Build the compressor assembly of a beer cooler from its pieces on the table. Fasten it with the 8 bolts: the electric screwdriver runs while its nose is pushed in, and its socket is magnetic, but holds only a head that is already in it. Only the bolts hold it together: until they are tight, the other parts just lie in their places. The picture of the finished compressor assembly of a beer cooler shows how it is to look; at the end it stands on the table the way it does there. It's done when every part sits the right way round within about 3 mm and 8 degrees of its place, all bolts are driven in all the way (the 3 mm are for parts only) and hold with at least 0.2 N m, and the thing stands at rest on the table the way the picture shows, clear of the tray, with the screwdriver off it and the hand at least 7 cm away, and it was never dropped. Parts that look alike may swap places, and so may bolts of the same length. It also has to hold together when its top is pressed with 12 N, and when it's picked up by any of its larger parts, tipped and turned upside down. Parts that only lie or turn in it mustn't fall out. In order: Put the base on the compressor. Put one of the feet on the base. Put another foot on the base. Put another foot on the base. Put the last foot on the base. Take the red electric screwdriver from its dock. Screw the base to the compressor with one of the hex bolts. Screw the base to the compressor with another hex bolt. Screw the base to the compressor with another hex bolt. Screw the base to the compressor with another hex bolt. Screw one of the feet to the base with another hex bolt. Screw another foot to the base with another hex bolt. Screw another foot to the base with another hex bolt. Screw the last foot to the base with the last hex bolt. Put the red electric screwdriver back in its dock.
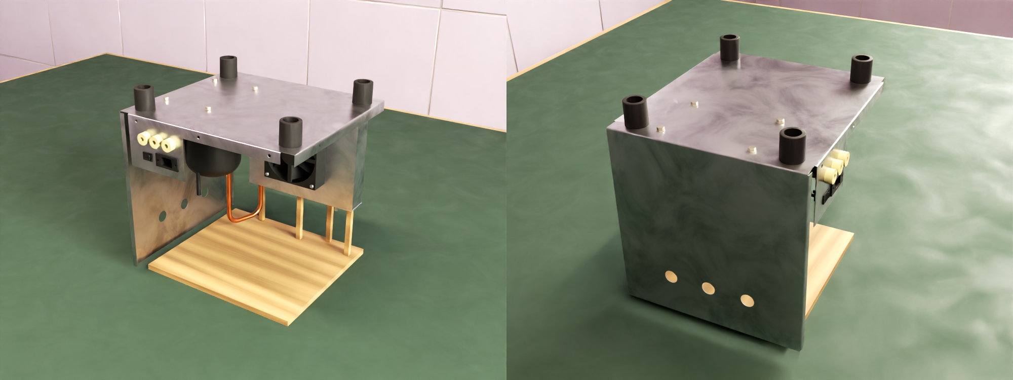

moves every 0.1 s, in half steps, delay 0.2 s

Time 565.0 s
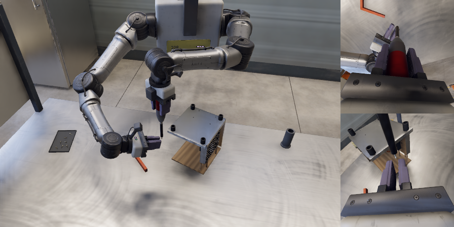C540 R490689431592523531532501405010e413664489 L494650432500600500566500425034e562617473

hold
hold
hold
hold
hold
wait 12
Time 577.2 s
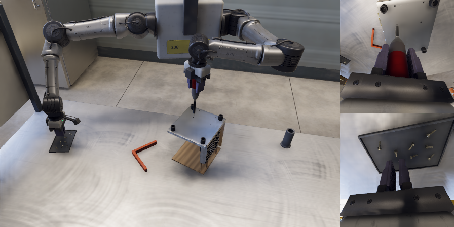C540 R365734489495600500502500400011e371630547 L527658475500600500566500425034e608621475

R497512500500508500500 L497510500
R497512500500508500500 L499508501
R497516500500508500500 L500506500
R499518499 L500504500
R500516500 L500502500
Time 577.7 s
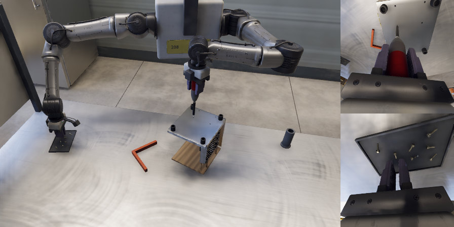C540 R364736490495600500497500400011e371632546 L527660476500600500566500425034e608622475

R500514500 L500502500
R499510499 L500502500
R499506499 L500502500
hold
hold
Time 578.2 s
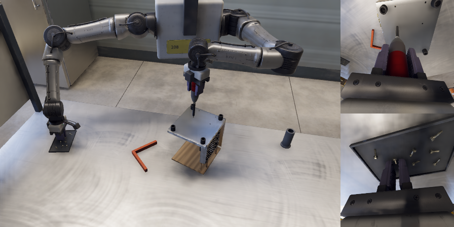C540 R364740489495600500495500400011e371634544 L527662476500600500566500425034e608623475

hold
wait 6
L501502499
L501504499
L501506501
L501504501
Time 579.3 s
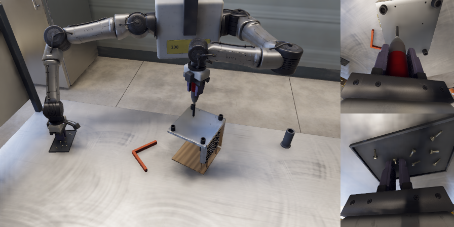C540 R364740489495600500495500400011e371634544 L527662475500600500566500425034e608623475

L501502501
L501502501
L499504501
L497504500
L496504499
L497502497
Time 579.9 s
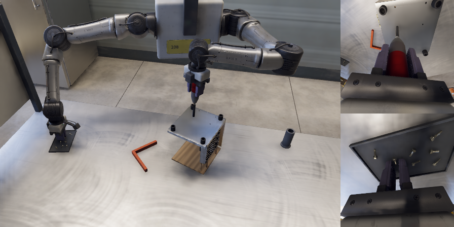C540 R364740489495600500495500400011e371634544 L527663476499600500566500425034e608624475

L501502496
L503502497
L504504498
L504504501
L503502503
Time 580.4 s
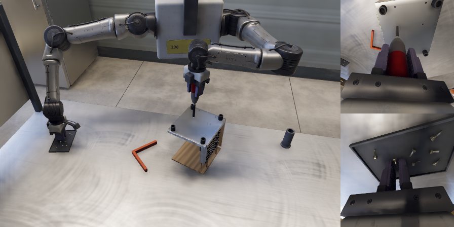C540 R364740489495600500495500400011e371634544 L527663475500600501566501425034e608624475

L500502503
L497504503
L496504502
L496504499
L498502496
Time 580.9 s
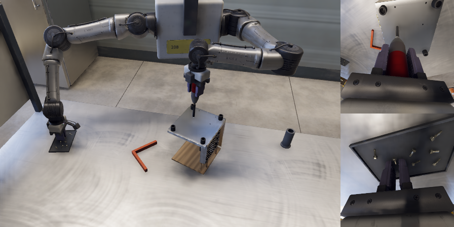C540 R364740489495600500495500400011e371634544 L527663476499600499566500425034e608624475

L501502496
R500502500 L503502497
L503504500
L501502501
hold
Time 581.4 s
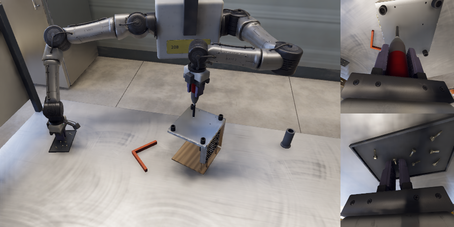C540 R364740489495600500495500400011e371634544 L527663475500600501566501425034e608624475

L499502501
hold
hold
L500502500
hold
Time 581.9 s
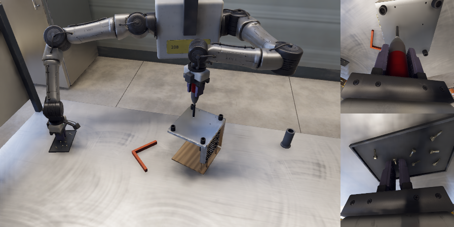C540 R364740489495600500495500400011e371634544 L527663476500600500566500425034e608624475

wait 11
L500504500
L500506500
L500508500
hold
hold
hold
hold
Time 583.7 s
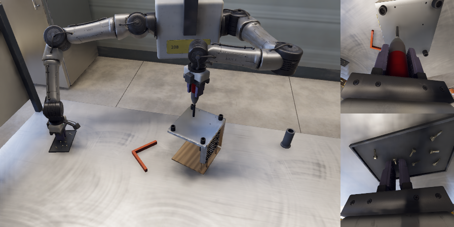C540 R364740489495600500495500400011e371634544 L527663475500600500566500425034e608624475

hold
hold
L500506500
hold
L500508500
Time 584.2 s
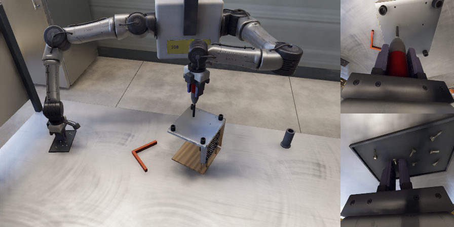C540 R364740489495600500495500400011e371634544 L527663475500600500566500425034e608624475

R500502500501500501489
hold
hold
hold
L500506500
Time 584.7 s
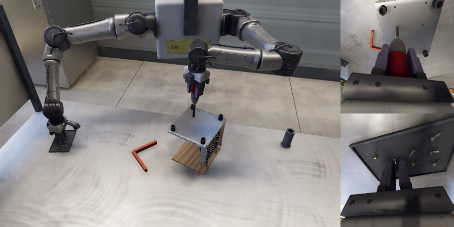C540 R364740489495600501495501400010e371635544 L527664475500600500566500425034e608625475

L500508500
hold
hold
hold
hold
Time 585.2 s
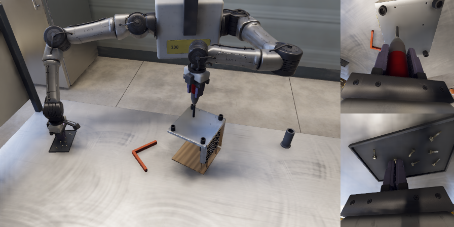C540 R364740489495600501495500400002e371635544 L527664475500600500566500425034e608625475

L499508501
hold
hold
L500508500
hold
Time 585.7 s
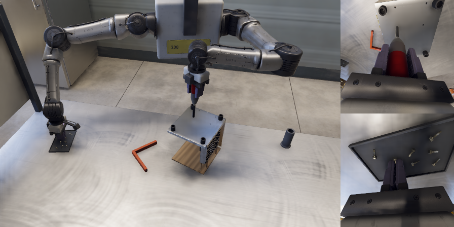C540 R364740489495600501495500400002e371635544 L527664475500600500566500425034e608625475

R503488500499500499500
R510468498500500497500 L500508500
R536458484502498489500
R568462468505496477500 L500508500
R590470458505494472500 L500508500
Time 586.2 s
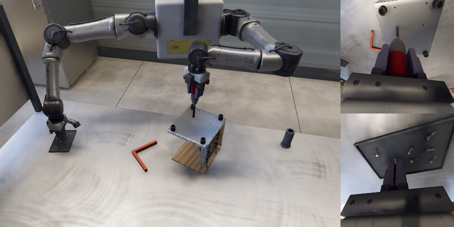C540 R366736489496600500495500400002e371633545 L527665475500600500566500425034e608625475

R597474459504492469500
R600472459504492469500 L500510500
R597470459506494470500e507514469
R599470458506494470500
R597470457503494470500
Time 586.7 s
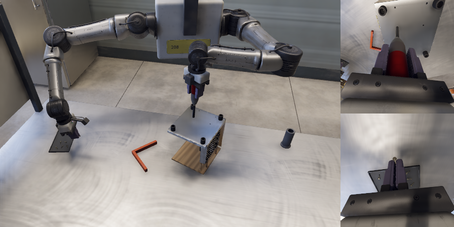C540 R390728478522597505502505400002e372635542 L527665475500600500566500425034e608625475

R595474460504494469500
R595472457504494469500
R596470455504494469500 L499510501
R600468456504492469500
R599470458504492469500
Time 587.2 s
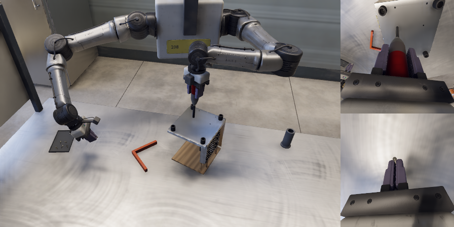C540 R415720466547587510509507401002e375640532 L527665475500600500567500425034e608625475

R596472458505494472500
R596470458505494472500
R597470459504494469500
R596470461504494469500 L500510500
R593470461504494469500
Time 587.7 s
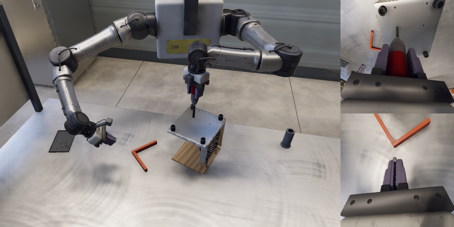C540 R438713455566573517517507402002e382649519 L527665475500600500566500425034e608625475

R592468460503494470500e547530446
R596468458504494469500
R596466458506494470500
R593464458505494472500
R590464458503494470500
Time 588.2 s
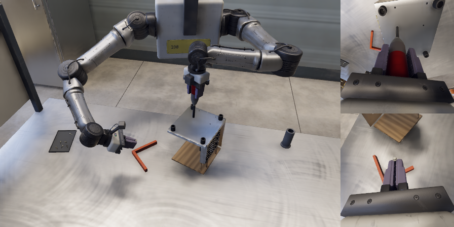C540 R466704443584548524525505403002e394658505 L527665475500600500566500425034e608625475

R586466460503494470500
R575474466503494476500
R554482474502496483500e550510467
R529490486501498490500 L499512501
R510496495501500496500
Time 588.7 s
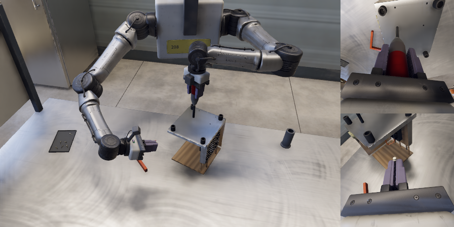C540 R488696432592526531531501405002e412666492 L527665475500600500566500425034e608625475

hold
L500510500
hold
hold
hold
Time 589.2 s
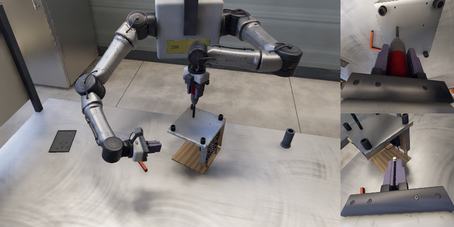C540 R490695431592522531532501405002e415667489 L527665475500600500566500425034e608625475

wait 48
L499508501
L499498501
L499484501
L499464501
L493446493501498501500
L475448466500486500500
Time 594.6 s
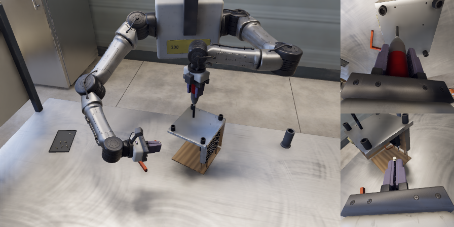C540 R490695431592522531532501405002e415667489 L527664476500600500566500425034e608625475

L455464437500476500500
L442478422500470500500
L439484416499466501500
L437490415499464501500
L434492412499464501500
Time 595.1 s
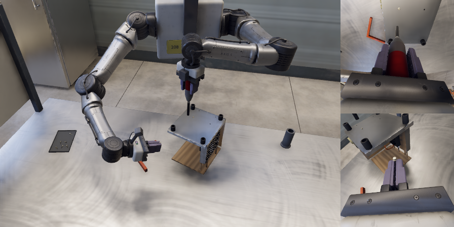C540 R490695431592522531532501405002e415667489 L519653465500600501576501435034e598618473

L433494413497466500500
L436494416497466500500
R503494500 L442494422499468501500
R507488501499500501500 L452494434499474501500
R509486502 L466496455499482499500
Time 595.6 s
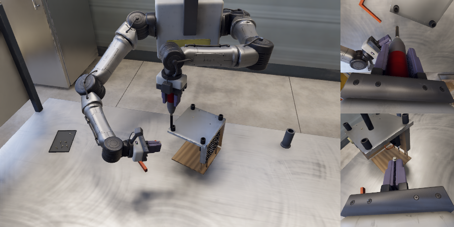C540 R490695431592522531532501405002e415667489 L501652443499600500593501463034e576616472

R506488503 L481498474
L492498488
L500498494499500501500
hold
hold
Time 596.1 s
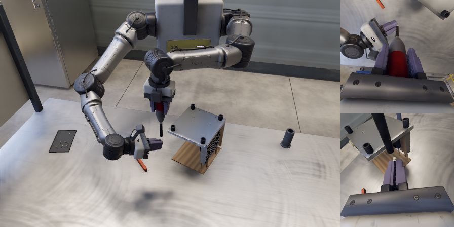C540 R492692431592523531532500405002e414666489 L493651433500600500597500475034e562615473

R500500500
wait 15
R500496500
R499488499
R497482497
R497482497
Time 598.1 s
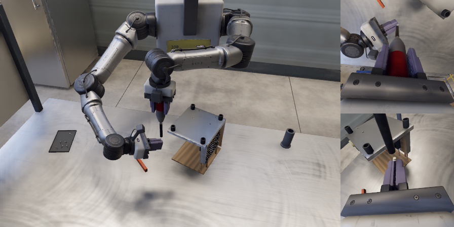C540 R492692431592523531532500405002e414666489 L493651432499600500597501476034e563615473

R499486499
R500490500
R500494500
R499496501
R499496501
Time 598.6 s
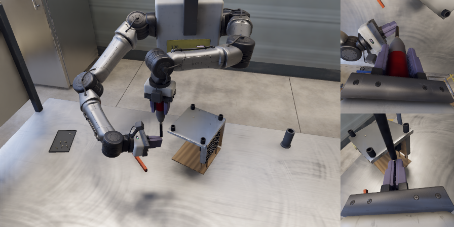C540 R491688431592523531532500405002e413664489 L493651432499600500597501475034e563615473

R499496499
hold
hold
R503498497
hold
